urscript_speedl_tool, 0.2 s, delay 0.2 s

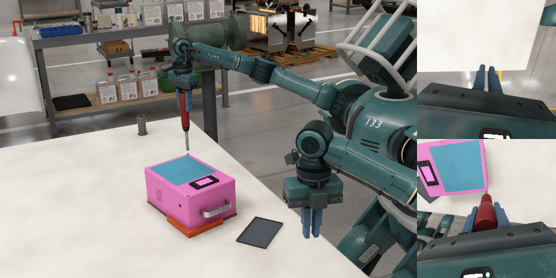R -108 519 1591, -2 100 -3, -68 1 73, 34. L 187 567 861, 0 100 0, 99 0 13, 9. Base. Camera 833, -2 38 93, 100 5 0

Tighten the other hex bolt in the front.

speedl(in_tool([0.000, 0.000, 0.000, 0.00, 0.00, 0.00]), a=5) # right
rq_move(254) # right
speedl(in_tool([0.000, 0.000, 0.000, 0.00, 0.00, 0.00]), a=5) # left
rq_move(233) # left
set_base([0.000, 0.000, 0.00])
